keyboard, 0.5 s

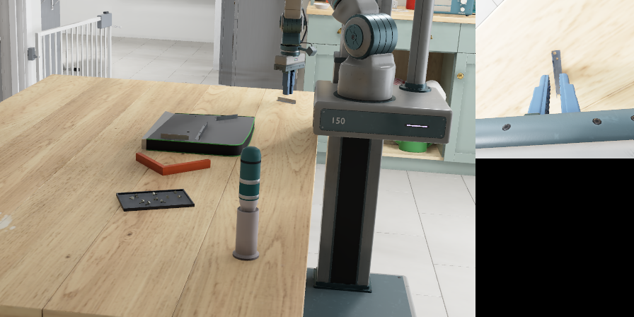R 190 543 2561, 0 100 0, -62 0 -79, 12. Base. Camera 581, 1 29 96, 100 -4 0

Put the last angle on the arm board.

> a1 f18 w2
